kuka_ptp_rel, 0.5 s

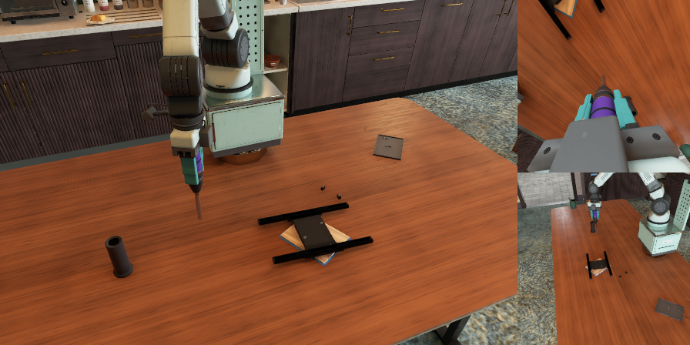R joints 37 30 14 106 -10 45 -79, 423 -236 1013, 1 -1 -100, 89 -46 1, 37. Camera 1099 -329 1505, -76 28 -59, 35 94 -1

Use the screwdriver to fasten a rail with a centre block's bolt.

PTP_REL {A1 -13.75, A2 -4.55, A3 -1.48, A4 10.70, A5 1.15, A6 -6.24, A7 22.40}
GRIP(0.0)
